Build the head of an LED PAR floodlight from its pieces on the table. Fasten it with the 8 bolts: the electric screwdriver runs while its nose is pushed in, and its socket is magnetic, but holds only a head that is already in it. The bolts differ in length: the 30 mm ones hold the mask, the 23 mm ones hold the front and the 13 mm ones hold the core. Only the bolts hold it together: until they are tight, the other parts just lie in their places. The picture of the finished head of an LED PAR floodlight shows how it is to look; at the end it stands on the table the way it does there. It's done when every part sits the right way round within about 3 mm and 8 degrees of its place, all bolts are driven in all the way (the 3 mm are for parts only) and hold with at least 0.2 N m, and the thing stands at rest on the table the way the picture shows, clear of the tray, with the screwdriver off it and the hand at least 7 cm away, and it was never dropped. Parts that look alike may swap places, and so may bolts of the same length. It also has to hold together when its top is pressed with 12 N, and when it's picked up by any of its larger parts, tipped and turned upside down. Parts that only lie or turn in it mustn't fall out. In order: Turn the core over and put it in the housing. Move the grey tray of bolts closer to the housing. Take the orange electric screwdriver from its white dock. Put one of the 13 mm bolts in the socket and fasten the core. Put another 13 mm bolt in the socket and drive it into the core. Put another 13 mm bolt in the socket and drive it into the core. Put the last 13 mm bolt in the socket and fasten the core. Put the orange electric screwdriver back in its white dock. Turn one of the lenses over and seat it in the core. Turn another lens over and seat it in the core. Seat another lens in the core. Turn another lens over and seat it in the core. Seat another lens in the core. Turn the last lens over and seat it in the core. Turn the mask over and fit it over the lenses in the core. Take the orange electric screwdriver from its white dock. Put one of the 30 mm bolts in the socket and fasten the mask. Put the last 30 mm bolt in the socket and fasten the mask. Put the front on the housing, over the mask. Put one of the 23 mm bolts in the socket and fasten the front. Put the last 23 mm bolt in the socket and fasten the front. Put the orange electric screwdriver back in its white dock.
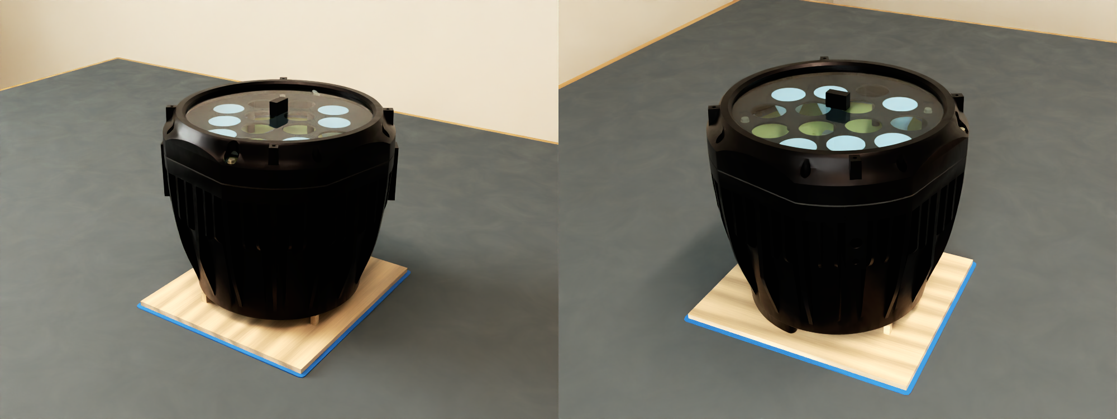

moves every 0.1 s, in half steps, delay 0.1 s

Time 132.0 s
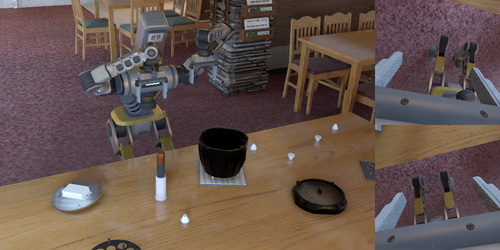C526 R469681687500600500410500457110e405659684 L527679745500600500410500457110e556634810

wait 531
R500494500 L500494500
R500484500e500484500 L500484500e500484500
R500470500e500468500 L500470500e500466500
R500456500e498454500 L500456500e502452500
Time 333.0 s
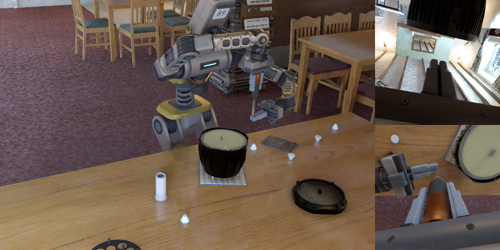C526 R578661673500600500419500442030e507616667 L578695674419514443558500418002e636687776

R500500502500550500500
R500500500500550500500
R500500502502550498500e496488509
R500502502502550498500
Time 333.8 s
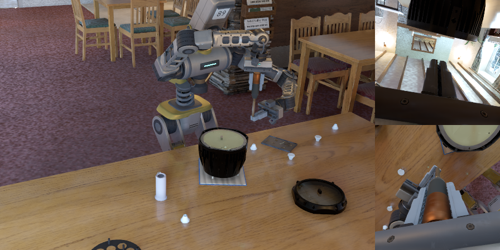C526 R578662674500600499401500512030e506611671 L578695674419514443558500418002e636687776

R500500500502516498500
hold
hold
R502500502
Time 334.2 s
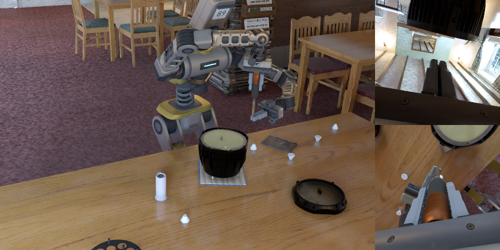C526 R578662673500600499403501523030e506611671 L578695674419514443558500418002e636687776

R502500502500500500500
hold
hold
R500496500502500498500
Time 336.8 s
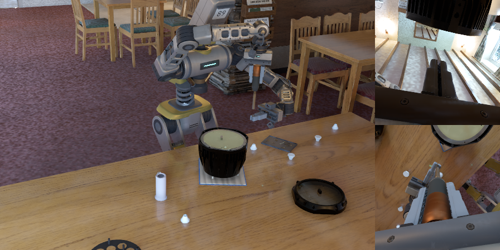C526 R578654674501600500403501523030e506608674 L578695674419500442558500419002e631698777

hold
hold
hold
hold
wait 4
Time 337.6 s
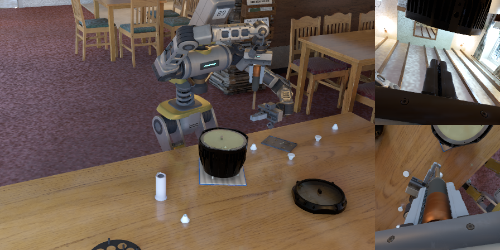C526 R578654674501600500403501523030e506608674 L578695674419500442558500419002e631698777

hold
hold
hold
hold
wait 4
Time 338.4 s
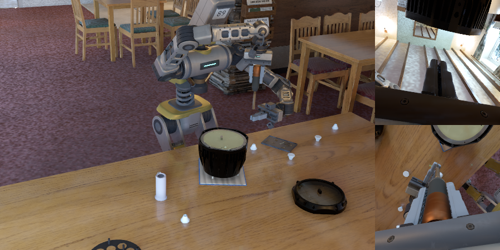C526 R578654674501600500403501523030e506608674 L578695674419500442558500419002e631698777

hold
R500502500
R500516498
R498532498e500522480
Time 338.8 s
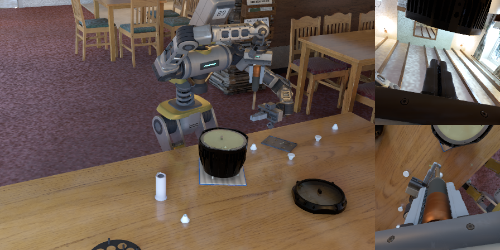C526 R578654674501600500403501523030e506608674 L578695674419500442558500419003e631698777

R498532498
R500516498
hold
hold
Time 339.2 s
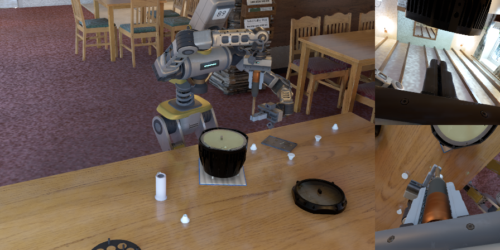C526 R578660673501600500403501523030e506612670 L578695674419500442558500419003e631698777

hold
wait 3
R500502500
R500504500
R500506500
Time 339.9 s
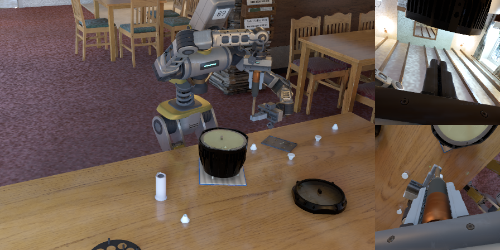C526 R578660673501600500403501523030e506612670 L578695674419500442558500419003e631698777

R500506500
R500504500
R500502500500494500500
R500500500500486500500
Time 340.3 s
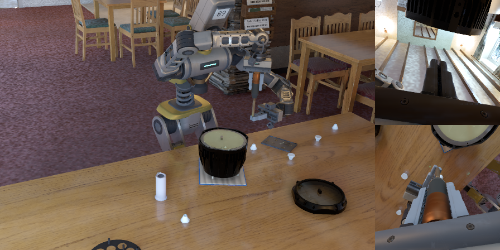C526 R578661673501600500402501522030e506612670 L578695674419500442558500419003e631698777

R500500500500474500500
R500500500500464500500
R500498500500456500500
R498498500500450500500
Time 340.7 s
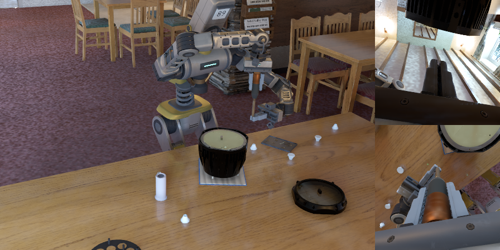C526 R578661673500600500400500500030e506614669 L578695674419500442558500419003e631698777

R498500500500450500500
R498500500500450500500
R500500500500450500500e503506494
R500500500500450502500
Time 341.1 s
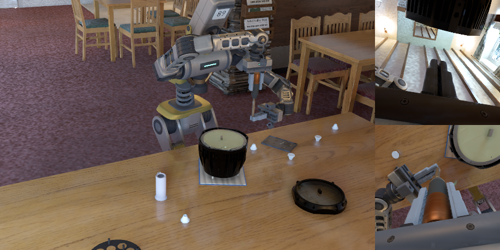C526 R578661673501600500409501459030e506617666 L578695674419500442558500419003e631698777

R500500502500450502500
R500500500500450500500
R500500500500450500500
R500500500500450502500e503506496
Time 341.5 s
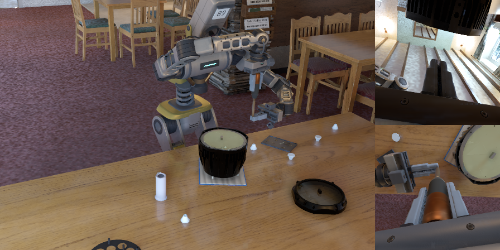C526 R578661673501600500427501431030e507618665 L577695674419500442558500419003e631698777

R500500500500450502500
R500498502500450502500
R500498500500450500500
R500498500500450500500 L500500500
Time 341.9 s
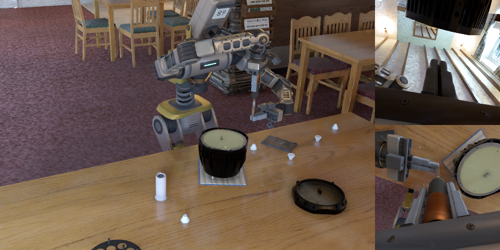C526 R578662673500600500458500409030e508620664 L577695674419500442558500419002e631698777

R498500500500460500500e500504500
R500500500500472502500
R500498500500486502500
hold
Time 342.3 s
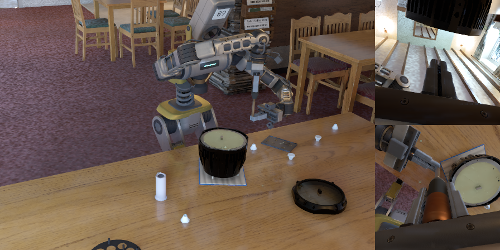C526 R578662673500600500483500401030e508622664 L577695673419500442558500419002e631698777

R498498500500500500500 L500500500
hold
hold
hold
L500500500500500500514
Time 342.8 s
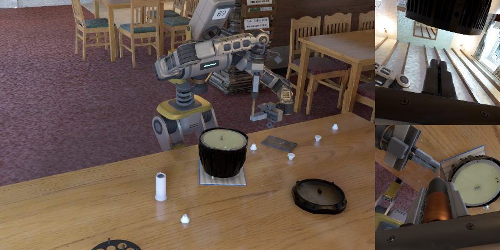C526 R578662673500600501484501401030e508622664 L577695673419500442558500419002e631698777

L500500500500500500508
hold
hold
hold
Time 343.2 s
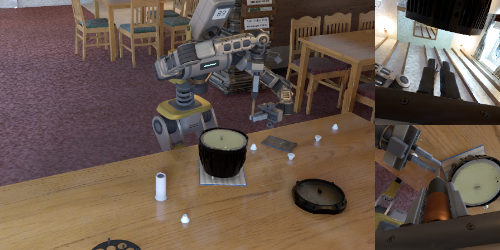C526 R578662673500600500484500401030e508622664 L577695673419500442558500419010e631698777

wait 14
R500494500
R500490500 L502500502
R496488501 L507500507
R488490500 L514500511
R474492497 L521502516500502498500
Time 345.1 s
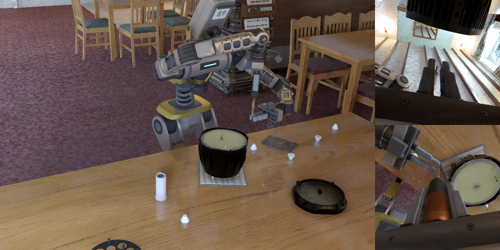C526 R578660673500600500484500401030e508621664 L578695674419500442558500419010e631698778

R456496494 L527506521501504494504
R436504492 L530512526502506488500
R422514492e424506473 L533520531504508478500
R420522491 L534532535507514465500
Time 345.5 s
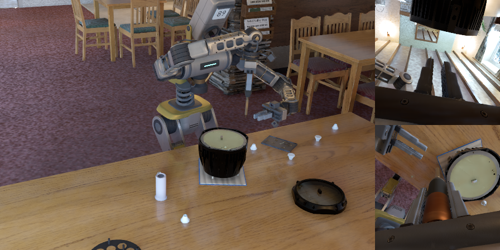C526 R567661672500600500484500401030e495622659 L584697679417506444556497417014e634694782

R428526493 L533540539508520455500
R446524494 L533548541512522449500
R464518495 L533554543513524443500
R482512497 L534554545511526441500
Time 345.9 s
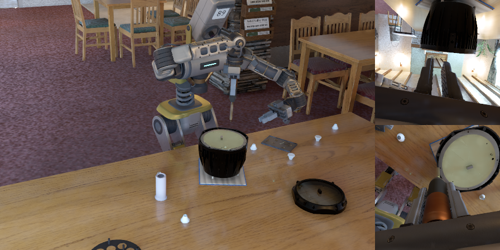C526 R553666670500600500484500401030e483626656 L592706688418538458540487409014e638685783

R494508499 L537554544511526441500
R500504500 L539552544513526441500
L539550542513526439500
L539548542511524439500
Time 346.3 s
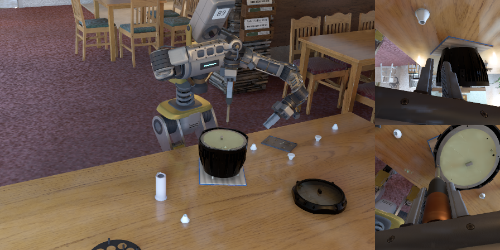C526 R551668670500600500484500401030e482626655 L600717697437574477515483403014e640677781

L539548542511524441500
L541548542511524443500
L539546540512524445500e504480491
L535544533511522451500
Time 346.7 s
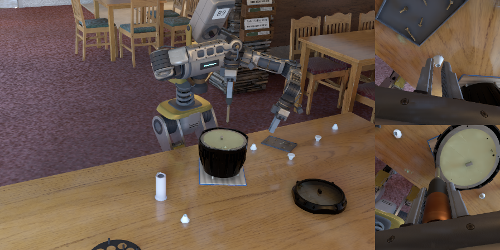C526 R551668670500600501484500401030e482626655 L607727705467594491493488401014e641674781

L530540526507518461500
L521536520505512472500
L512530512503506482500
L505522505501504492500
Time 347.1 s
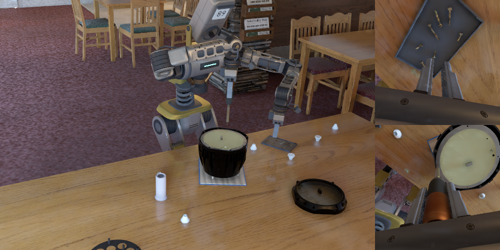C526 R551668670500600500484500401030e482627655 L614736711496600499478499403014e641673779

L502514500
L500506500500500500500
hold
L500500500
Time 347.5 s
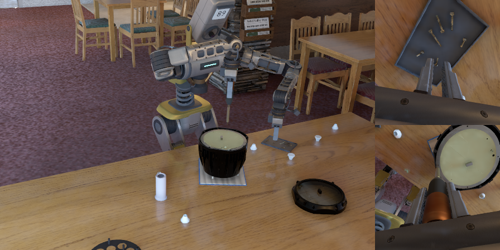C526 R551668670500600500484500401030e482627655 L615739712500600500476500403014e641674778

hold
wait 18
R500502500
R500506500e496496501
R498514500
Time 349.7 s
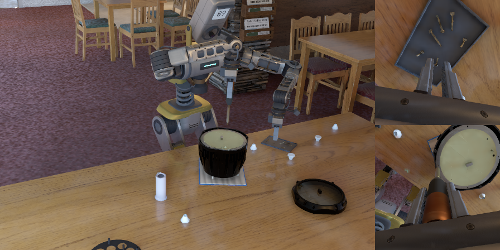C526 R551668670500600500484500401030e482627655 L615739712500600500476500403014e641674778

R498520500
R498520498
R500514498
R500506500
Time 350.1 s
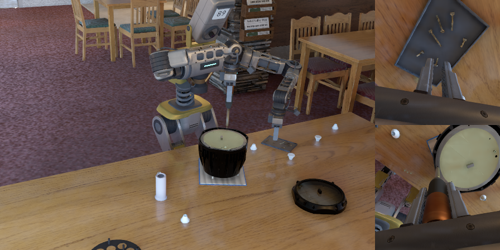C526 R551673670500600501484501401030e481628655 L615739712500600500476500403014e641674778

hold
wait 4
R500500500
R500506500
R500510500e503518493
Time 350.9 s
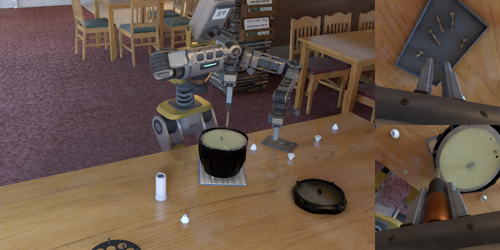C526 R551674670500600500484500401030e481628655 L615739712500600500476500403014e641674778

R500508500
hold
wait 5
R500498500
R502492500
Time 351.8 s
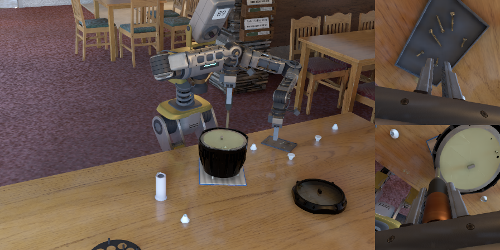C526 R551674670500600500484500401030e482630654 L615739712500600500476500403014e641674778

R502490500
hold
hold
hold
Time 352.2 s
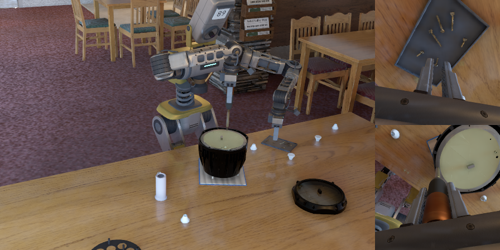C526 R551673670500600500484500401030e482630654 L615739712500600500476500403014e641674778

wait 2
R500500500
R500506500e503512494
R500510500
hold
R500502500
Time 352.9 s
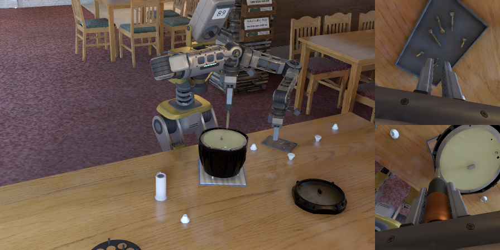C526 R551675670500600501484500401030e482632653 L615739712500600500476500403014e641674778

hold
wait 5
R498500500
R498502500
R500506500
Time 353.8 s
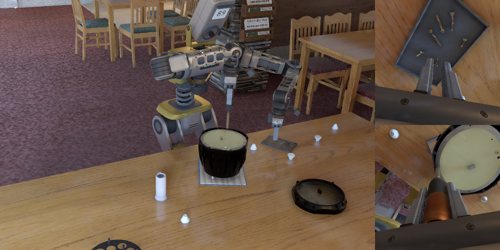C526 R551675670500600500484500401030e482632653 L615739712500600500476500403014e641674778

hold
R500502502
R500500502
hold
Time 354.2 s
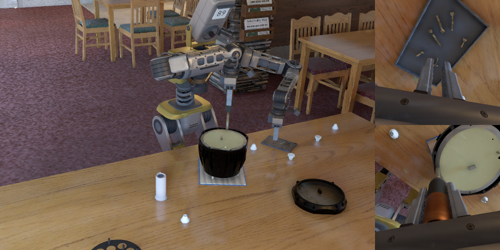C526 R551676670500600500484500401030e482633653 L615739712500600500476500403014e641674778

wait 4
R500504500
R500508500
R498512500
R498514500
hold
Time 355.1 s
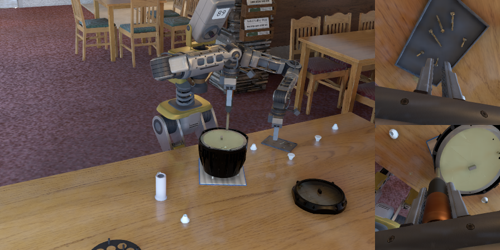C526 R551677670500600500484500401030e482633653 L615739712500600500476500403014e641674778

R500510500
hold
hold
R498510500
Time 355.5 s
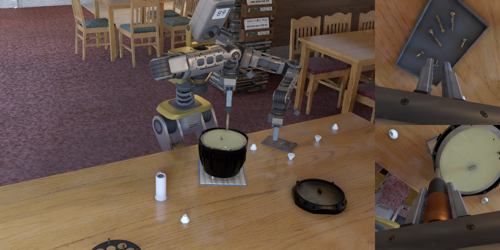C526 R551677670500600500484500401030e482633653 L615739712500600500476500403014e641674778

hold
hold
R498510498
hold
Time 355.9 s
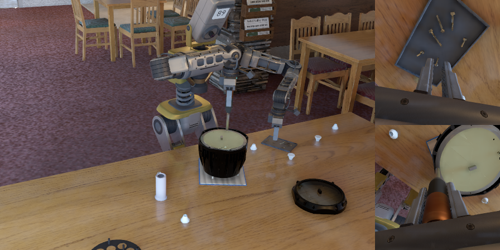C526 R551677670501600500484500401030e482633653 L615739712500600500476500403014e641674778

hold
hold
hold
hold
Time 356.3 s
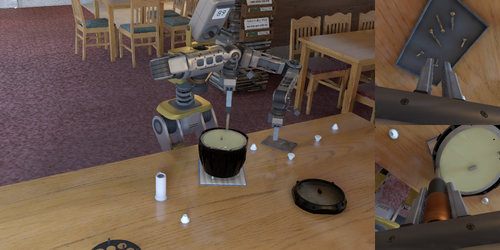C526 R551677670501600500484501401030e482633652 L615739712500600500476500403014e641674778

hold
R500510500
hold
hold
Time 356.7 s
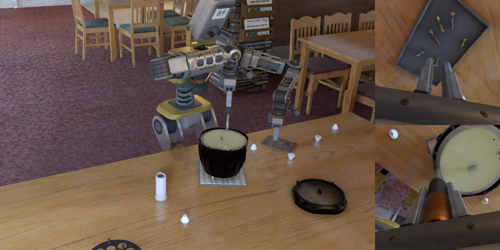C526 R551677670500600500484500401030e482633652 L615739712500600500476500403014e641674778

hold
hold
hold
hold
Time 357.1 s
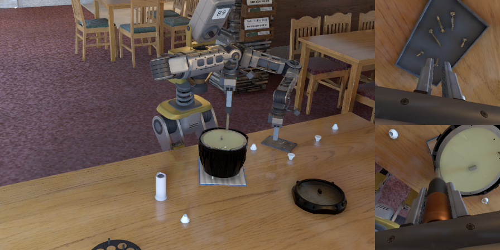C526 R551677670500600500484500401030e482633652 L615739712500600500476500403014e641674778

R500510500
hold
hold
hold
